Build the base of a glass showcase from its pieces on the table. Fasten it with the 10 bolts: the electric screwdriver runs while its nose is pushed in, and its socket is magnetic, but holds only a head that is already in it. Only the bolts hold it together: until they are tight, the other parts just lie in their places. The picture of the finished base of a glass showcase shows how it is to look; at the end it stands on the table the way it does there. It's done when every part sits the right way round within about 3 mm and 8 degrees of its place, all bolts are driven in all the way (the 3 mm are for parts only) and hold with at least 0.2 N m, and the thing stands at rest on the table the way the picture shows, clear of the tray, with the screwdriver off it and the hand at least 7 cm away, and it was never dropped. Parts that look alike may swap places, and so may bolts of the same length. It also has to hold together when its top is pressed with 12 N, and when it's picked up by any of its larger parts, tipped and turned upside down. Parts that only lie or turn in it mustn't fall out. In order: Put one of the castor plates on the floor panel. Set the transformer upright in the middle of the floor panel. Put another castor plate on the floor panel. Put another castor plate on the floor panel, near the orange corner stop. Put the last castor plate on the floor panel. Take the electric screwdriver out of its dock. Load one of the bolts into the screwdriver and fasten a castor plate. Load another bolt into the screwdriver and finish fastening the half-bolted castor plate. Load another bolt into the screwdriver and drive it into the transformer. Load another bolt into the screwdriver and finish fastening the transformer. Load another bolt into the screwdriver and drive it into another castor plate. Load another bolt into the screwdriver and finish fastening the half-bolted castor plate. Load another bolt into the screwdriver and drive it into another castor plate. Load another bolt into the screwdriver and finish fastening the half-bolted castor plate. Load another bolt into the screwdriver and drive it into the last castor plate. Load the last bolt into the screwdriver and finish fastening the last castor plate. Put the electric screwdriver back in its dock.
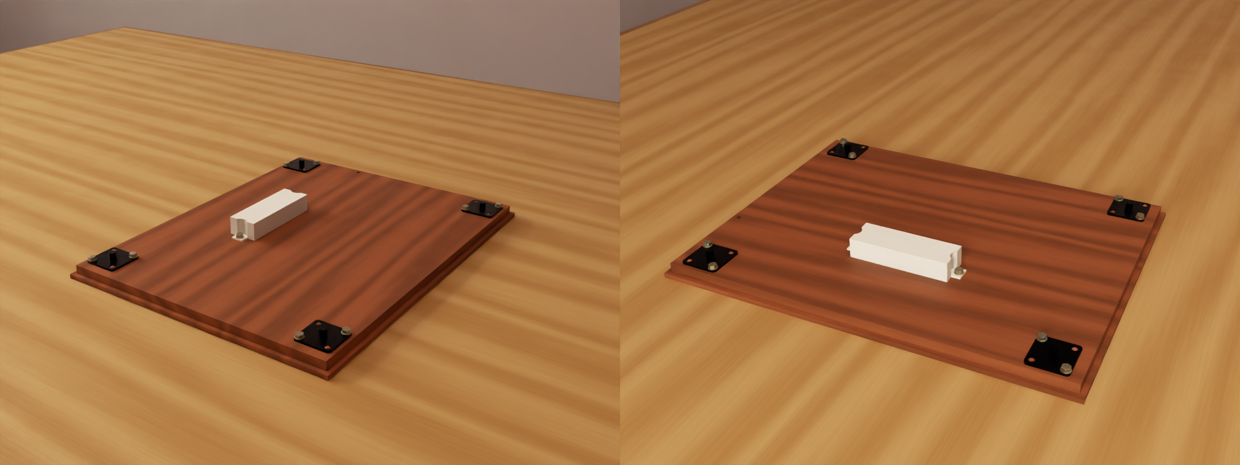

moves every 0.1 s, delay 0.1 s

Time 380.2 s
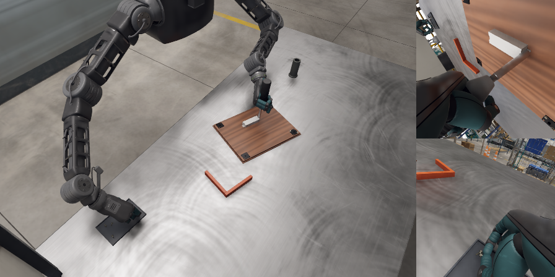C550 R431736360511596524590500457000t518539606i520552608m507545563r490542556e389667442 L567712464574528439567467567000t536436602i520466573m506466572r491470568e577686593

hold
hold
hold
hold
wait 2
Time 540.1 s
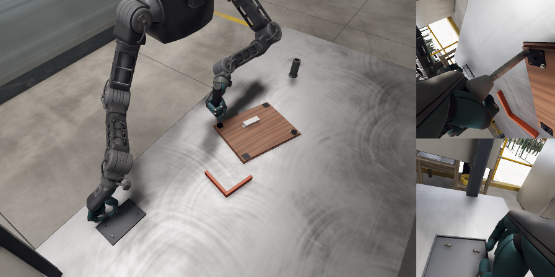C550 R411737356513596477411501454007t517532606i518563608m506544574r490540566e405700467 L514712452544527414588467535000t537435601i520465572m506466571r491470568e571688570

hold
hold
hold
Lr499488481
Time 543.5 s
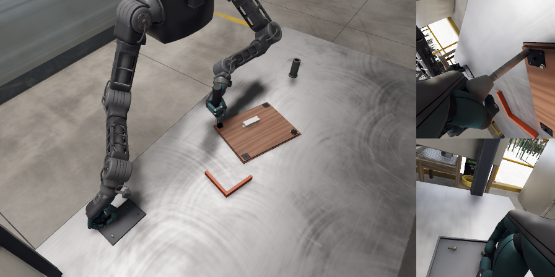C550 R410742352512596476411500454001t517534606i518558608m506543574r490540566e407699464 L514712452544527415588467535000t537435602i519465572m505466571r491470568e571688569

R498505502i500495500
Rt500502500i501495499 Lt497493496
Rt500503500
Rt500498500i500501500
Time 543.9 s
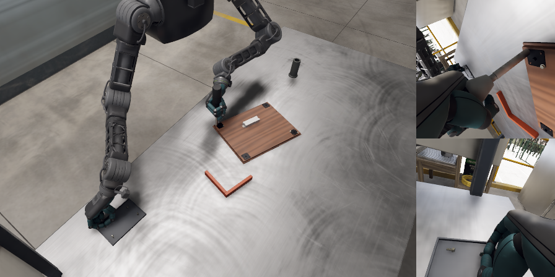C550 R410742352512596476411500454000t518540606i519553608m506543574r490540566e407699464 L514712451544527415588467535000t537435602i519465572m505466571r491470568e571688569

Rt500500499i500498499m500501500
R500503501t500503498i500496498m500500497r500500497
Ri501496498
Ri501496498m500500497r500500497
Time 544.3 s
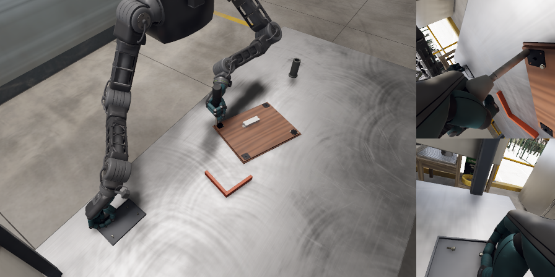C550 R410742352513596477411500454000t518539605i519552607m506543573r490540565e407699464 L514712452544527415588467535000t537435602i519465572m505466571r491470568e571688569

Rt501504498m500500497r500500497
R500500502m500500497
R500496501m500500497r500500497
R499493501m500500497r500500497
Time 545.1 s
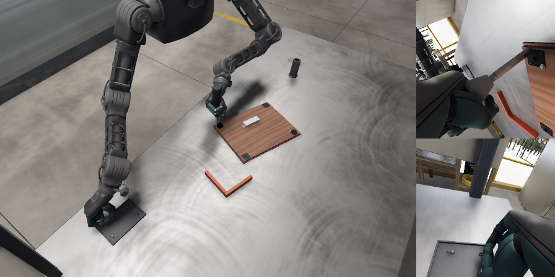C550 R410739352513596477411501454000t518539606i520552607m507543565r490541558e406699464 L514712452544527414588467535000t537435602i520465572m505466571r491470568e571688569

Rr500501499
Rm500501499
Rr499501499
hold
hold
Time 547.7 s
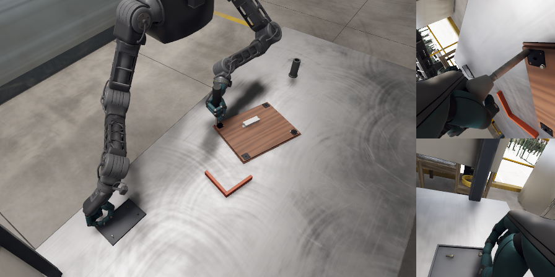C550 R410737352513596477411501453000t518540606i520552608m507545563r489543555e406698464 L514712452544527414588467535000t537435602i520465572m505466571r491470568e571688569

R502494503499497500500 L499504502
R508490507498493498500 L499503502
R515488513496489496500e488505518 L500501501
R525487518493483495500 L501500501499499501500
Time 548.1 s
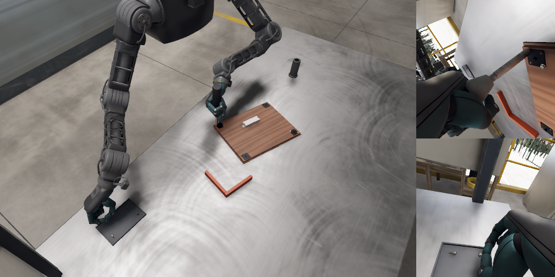C550 R413733353516596476415501447000t518540606i520552608m507545563r489543555e405699466 L514711452545527414588467535000t537435602i520465572m505466571r491470568e571688570

R533488521492478493500 L502500501499499502500
R538489524491475491500 L504500501500500504500
R539489526491473489500e480501534 L506501500501500507500
R538489529491473488500 L509503499502500510500
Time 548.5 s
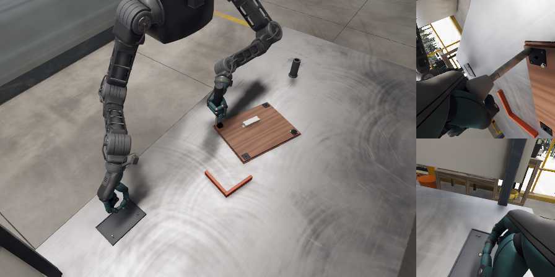C550 R427728363535590473436501423000t518540606i520552608m507545563r489543555e399702478 L515711452544529415589471536000t537435602i520465572m506466571r491470568e571688570

R537488530492473487500 L510504498503500512500r500488480
R540488528494474487500 L512505497503500513500
R542488526495474486500e477487510 L513506496503500514500
R544489526496475485500 L512505497504500514500
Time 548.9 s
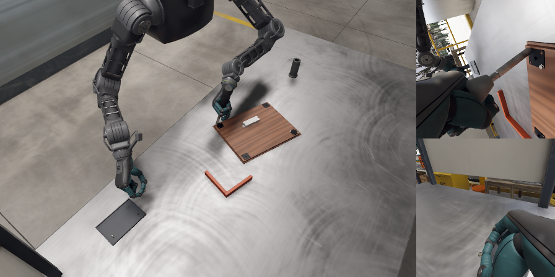C550 R445722375559579482470500405000t518540606i520552608m507545563r489543555e390700490 L519713451538539416593485535000t537435602i520465572m506466571r491470567e574686572

R545489526498475485500 L511503497504500513500
R545491525499476485500 L510498498503499511500
R545492524500477485500 L510492498502499509500
R545491524502478485500 L510486498501497506500
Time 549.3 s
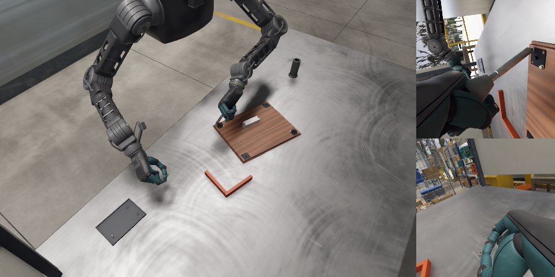C550 R464718387576564504505500400000t518540606i520552608m507545563r489543555e383695489 L524714450531548418594500535000t537435602i520465572m506466571r491470568e577683574

R545489525503478485500 L511481498501495503500
R545491525504478485500 L513476496501492500500
R545494525504479486500 L516472494500490497500
R545495525505480486500 L518470494500488495500e499499494
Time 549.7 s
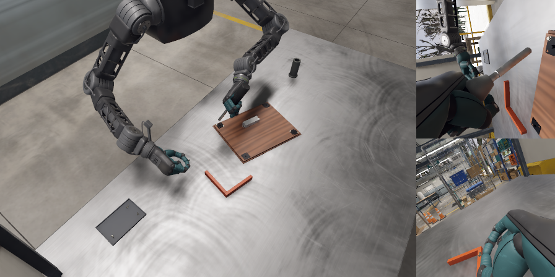C550 R481714398583549528532500405000t518540606i520552608m507545563r489543555e385695483 L528708449535550420591503542000t537435602i520465572m506466571r491470568e579681574

R545494527507481487500 L520470494500487495500r499488481
R546493526508482487500 L522469494501486494500
R547492524508483488500 L521469493501486494500
R547492524509484489500 L521468493501487493500
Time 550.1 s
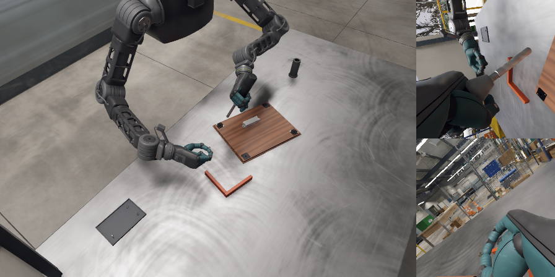C550 R502710411578526557559499420000t518540606i520552608m507545563r489543555e397700477 L539693446555545430580495560000t537435602i520465572m506466571r491470568e578680571

R547492525509484489500 L522470493501487492500
R547492527510485490500 L524470493501488492500
R547492528511486490500 L526471493502489492500
R547492528511486491500 L526471492503490491500
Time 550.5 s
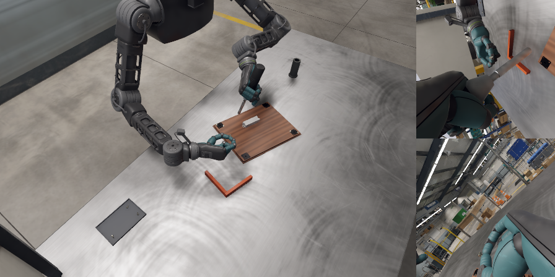C550 R522705423565506576576499435000t518539606i520552607m507545563r489543555e413704472 L549681444571539441567486573000t537435602i520465572m506466571r491470568e578677564

R547493527511487492500 L524472491503490491500
R544494527511488493500 L524472492503491491500i501491485
R541495527511490493500 L523473494503492491500
R537493528509492495500e530500502 L520477496503494492500
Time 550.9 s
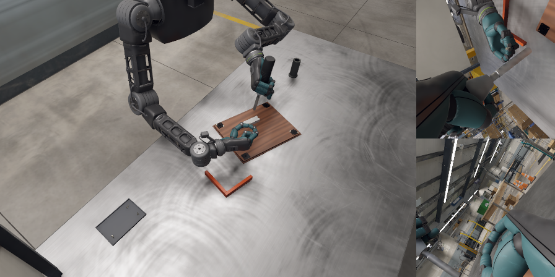C550 R540702435549485586587498450000t518539606i520552607m507545563r489543555e431706470 L560669441583530453554475580000t537434601i519465572m506466571r491470568e579670556

R531492527506494497500e517499499 L515483496503495494500
R521491523503497498500 L510488497502497496500
R513492519e499500500 L506492497501498498500i502491484
R508495515501500500500 L504496499r498488480
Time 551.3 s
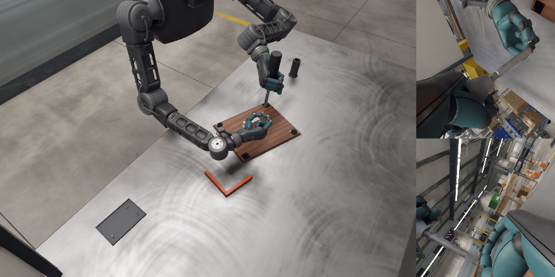C550 R552697446542476588590497457000t518539606i520552607m507545563r489543555e441706471 L566662440588523459546468583000t537434601i519465572m506466571r491470568e580664552

R504497509e494499497
R502499504 L500499500m500490483
Lt497494497
hold
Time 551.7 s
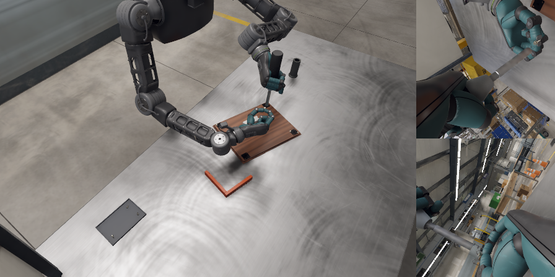C550 R553697450541475588590498457000t518539606i520552607m507545563r489543555e439706470 L567661439589523460546468583000t537434602i519465572m505466571r491470567e580664552

Rt501504498 Lr499488481
hold
hold
hold
hold
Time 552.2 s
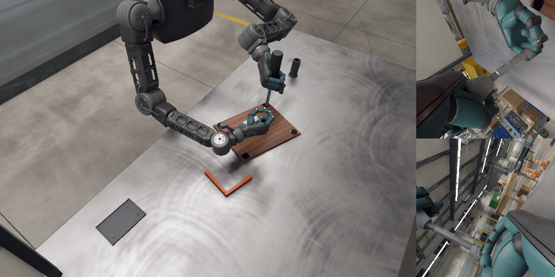C550 R553697450542475588590498457000t518539606i520552607m507545563r489543555e439706470 L567661440589523460546468583000t537435602i519465572m506466571r491470568e580664552

hold
hold
Lr500488481
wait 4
Lm501490482
hold
hold
L498500498500505501500
L496500496500512501500
L493500493501522501500r499488480
L491500491501529500500
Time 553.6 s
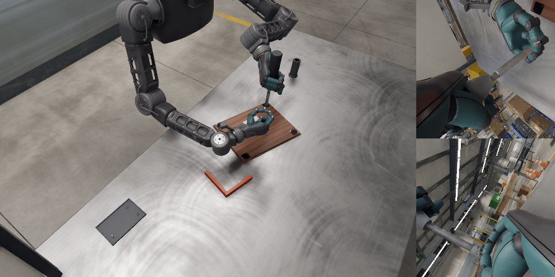C550 R553697449542475588590498457000t518539606i520552607m507545563r489543555e439706470 L565662438583523450555468577000t537435602i519465572m506466571r491470568e581664554

L493499491500528501500
L495499494500522501500
L498498496500513501500
Li503492484
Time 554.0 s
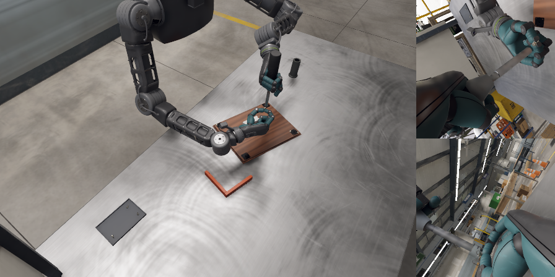C550 R553697450542475588590498457000t518539606i520552607m507545563r489543555e439706470 L562662434561522424578467553000t537435602i519465572m506466571r491470568e587660561

Lt498494496
L499499500
hold
hold
Lr498488481
Li502492484m500490482
Lt497495497
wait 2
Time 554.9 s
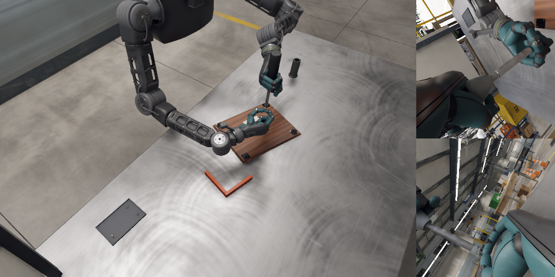C550 R553697450542475588590498457000t518539606i520552607m507545563r489543555e439706470 L561662434560523423579468552000t537435601i520465572m505466571r491470568e588659562

hold
Li501491484r499488481
hold
hold
Lt497495497
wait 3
Lt497495498
L500500500
L500503501
L500505502
L499506502
R500499500 L498504501r500488481
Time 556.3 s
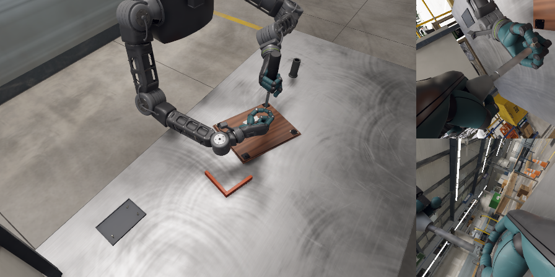C550 R553697450542475588590498457000t518539606i520552607m507545563r489543555e439706470 L561663434560523423579468552000t537435602i519465572m505466571r491470568e588660563

L499502501i502492484e501498500
L500500500
hold
hold
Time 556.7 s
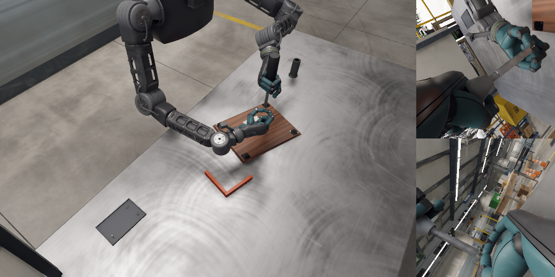C550 R553697450542475588590498457000t518539606i520552607m507545563r489543555e439706470 L561664435560522423579468552000t537435602i519465572m505466571r491470568e588660563

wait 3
Lr499488481
hold
L500500499i502492483
L500502499t497495496
L500503499
L499502499
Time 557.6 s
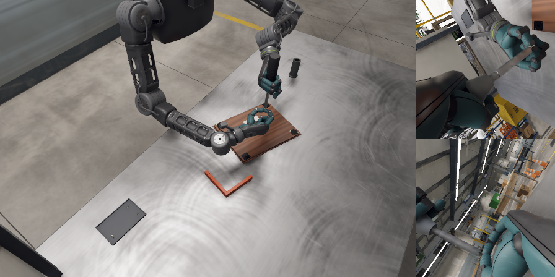C550 R553697450542475588590498457000t518539606i520552607m507545563r489543555e439706470 L561665434560523423579468552000t537435602i519465572m505466571r491470568e588660563

L499502499
L500502499
L500502499
Lt498495498
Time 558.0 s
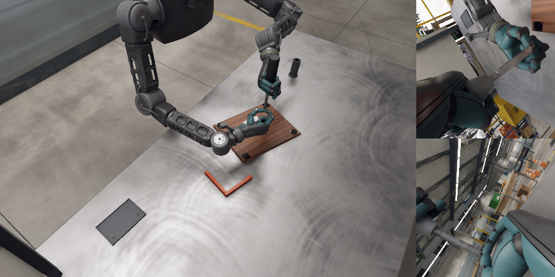C550 R553697450542475588590498457000t518539606i520552607m507545563r489543555e439706470 L561666434559523423579468552000t536435601i520465572m505466571r491470568e587660563

hold
R501498500
Rt502504498
Lr498488480
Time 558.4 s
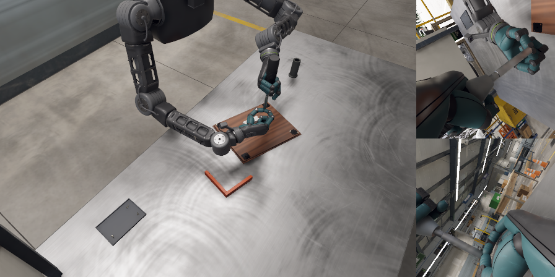C550 R553697449542475588590498457000t518539606i520552607m507545563r489543555e439706470 L561666434559524423579468551000t537435602i520465572m505466571r491470568e587660563

L501498500
L501496501
L501496500
hold
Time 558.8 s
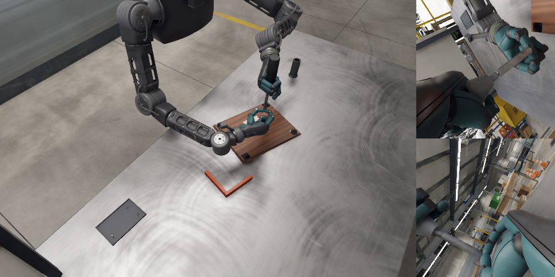C550 R553696450542475588590498457000t519539606i520552607m507545563r489543555e439706470 L561666434559523423579468551000t537435602i520465572m505466571r491470567e588660563

Lr499488481
L500500499i502491484
Rt500504498
Lt497494497
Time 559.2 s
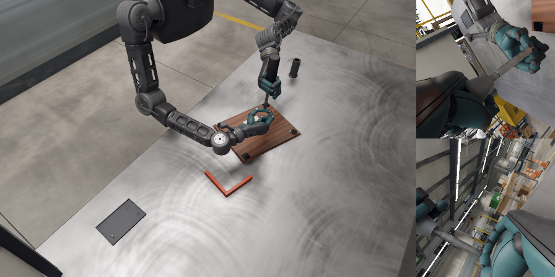C550 R553696449542475588590498457000t520539606i520552607m507545563r489543555e439706470 L561665434559523423579468552000t537435602i520465572m505466571r491470568e588660563

L500500500
hold
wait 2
Lr500488481
Ri500496497
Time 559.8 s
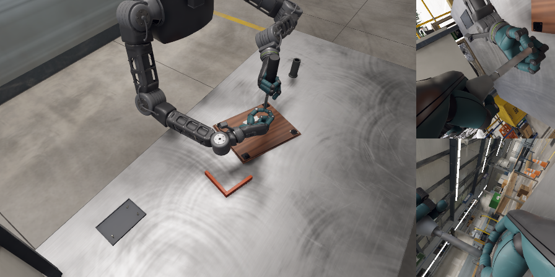C550 R553697450542475588590498457000t519539606i520552607m507545563r489543555e439706470 L561666434559523423579468552000t537435602i520465572m505466571r491470568e588660563

Rt500503499
R500500501i500497498
R500501501t500502499r500500501
Ri500498499m500500501 Lt497493496
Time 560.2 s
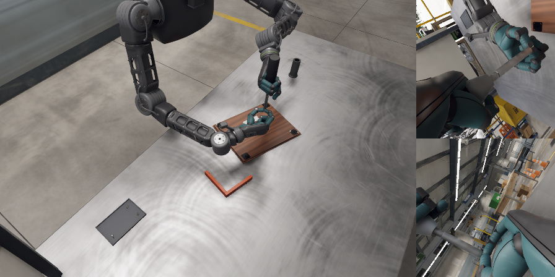C550 R553697450542475588590498457000t519539606i519552607m507545563r489543555e439706470 L561666434559523423579468552000t537435602i520465572m505466571r491470568e588660563

R500502500r501500502
R500503499m500500502 Lr499488480
R500504499
R500505499t500503499i501497498r500499501
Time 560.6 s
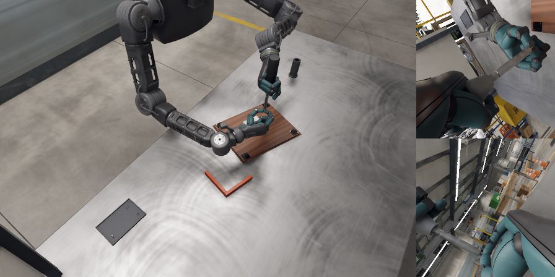C550 R553698450542475588590498457000t519539606i519552607m507545564r490543557e439706471 L561666434559523423579468552000t537435602i520465572m505466571r491470568e588661563

R500505500t500502499m500500501
R500506500t499502499i500498499
hold
hold
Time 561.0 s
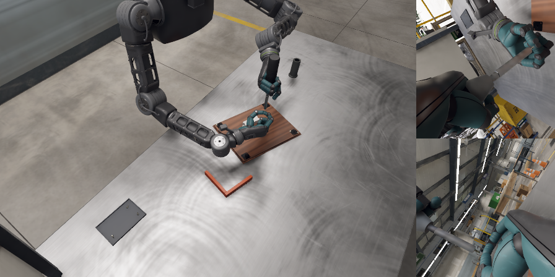C550 R553700450542475588590498457000t518541606i519551607m507545565r490542558e439706471 L561666434560523423579468552000t537435602i520465572m505466571r491470568e587661563

R501500499
hold
hold
R500500500
Rm500500501
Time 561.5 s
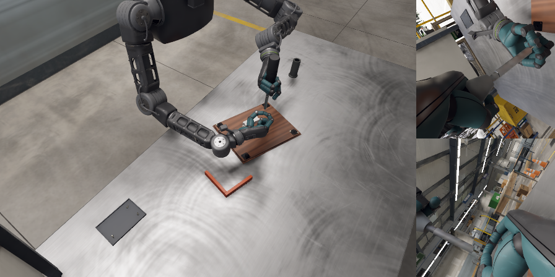C550 R553700450542475588590498457000t518541606i519551607m507545565r490542558e440706471 L561666434560523423579468552000t537435602i520465572m505466571r491470568e587661563

Rr500500501 Lr498488481
hold
hold
hold
hold
Lr499488481
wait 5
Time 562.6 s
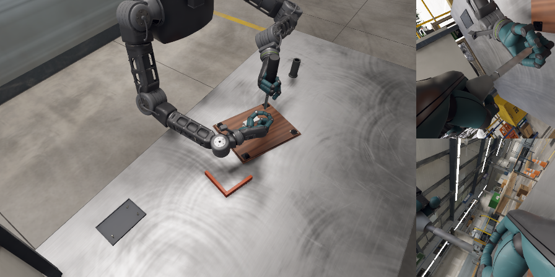C550 R553700450542475588590498457000t518541606i519551607m507544566r490542559e440706471 L561666434560523423579468552000t537435602i520465572m505466571r491470568e587661563

hold
hold
hold
Lr500488481
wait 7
Lr499488481
hold
hold
hold
R499501497 L501499500
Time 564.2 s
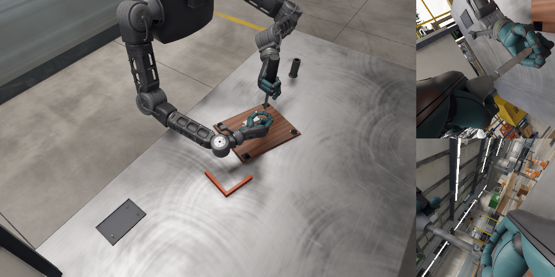C550 R553700450542475588590498457000t518541606i519551607m507544566r490542559e440706471 L561666434560523423579468552000t537435602i520465572m505466571r491470568e587661563

R497503493 L501499502
R493504487499500500500 L501500504
R490505482498500501500 L501501507501499500500
R482507476496502502500 L503503509
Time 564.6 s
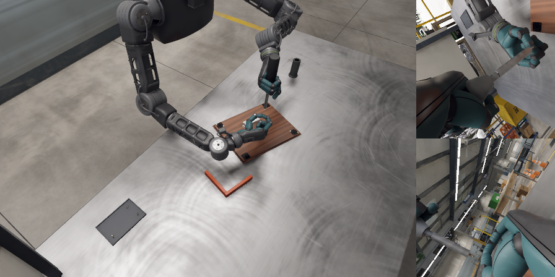C550 R551701446542476588590498457000t518541606i519551607m507544566r490542559e440706470 L561666435560523423579468552000t537435602i520465572m505466571r491470568e588661564

R475507472494504503500 L504505511501498501500
R465505471490506506500t500501499i500499500m500500502r500499502 L504507513
R458503470487508508500t499498500i499504501m500498504r500499505e456494490 L505509516501498501500
R454501470486511509500t499496501i499506501m500500503r500499506 L506510518501498501500r498488480
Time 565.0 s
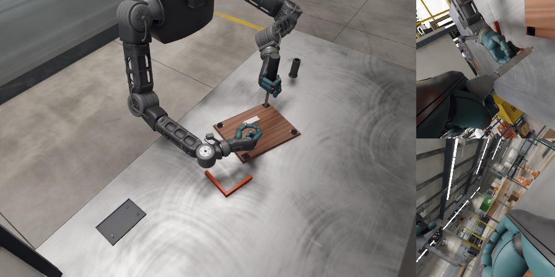C550 R540704434549489587587498451000t518540606i519551607m507544567r490541560e432704466 L563668440561523424578468553000t537435602i520465572m505466571r491470568e589662568

R454501472486513510500t499495501i499507501m500500502r500499505 L506511520500497500500
R454504475486515511500m500500502 L507512522500497500500
R453507476487517512500t500497500m500500502r500500501 L507513523501497500500
R451508474488519512500i500501500m499500502 L507513522501497501500
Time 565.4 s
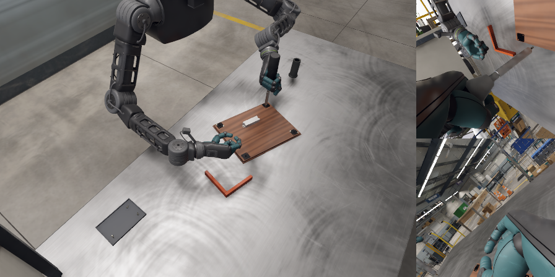C550 R521707422565515574575499434000t517536607i518558608m507543571r490540566e410700465 L566674449564523427576468556000t537435602i520465572m505466571r491470567e589666577

R452508472489520513500t501498500i500502500m499500502e448479511 L507514521501497501500
R454508473490522514500m500500502 L508514521r499488481
R458508474491523515500t500498500i499502500m500500502 L508513521501498500500
R463508477493523514500i500501500 L507512519501497501500
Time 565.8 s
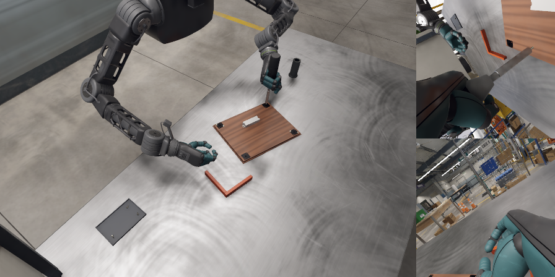C550 R501711409578540548552500414003t518534606i518560608m506543573r490540566e388692469 L569680459566523429574468559000t537435602i520465572m505466571r491470568e590668587

R468507480494522513500e471477508 L506511516500497501500m501490483
R469507482496521512500t500499500i500501499 L506511516500498500500
R469509483497522512500 L507512518501498500500
R468511483498524513500t500499500 L508512519501498500500
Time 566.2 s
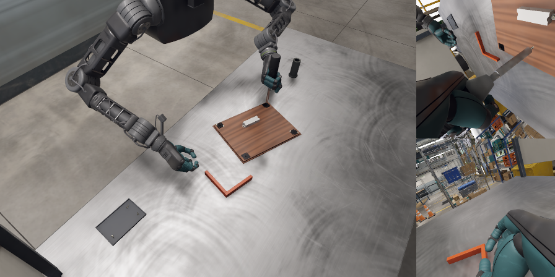C550 R487715400580558519523500403005t517532606i518561608m506543574r490540566e375683474 L572685466569523431572468561000t537435602i520465572m506466571r491470568e589669596

R467512481500526514500i500501500 L508513519501497501500
R466511479501528514500 L507515519501497501500r500488481
R467512478502529513500 L507516519m500490483
R470514480504529513500 L507517519500498500500
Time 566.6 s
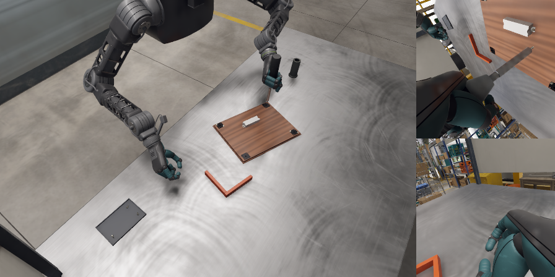C550 R472720391568572490485500401006t517532606i518562607m506543574r490540566e383695489 L575691474571523434570468564000t537435602i520465572m506466571r491470568e587670604

R473515482505529512500 L507515518500497501500
R475514483506529512500 L505514515
R476514483507529511500e538514489 L505514513501498500500
R477513482508530510500 L504514512
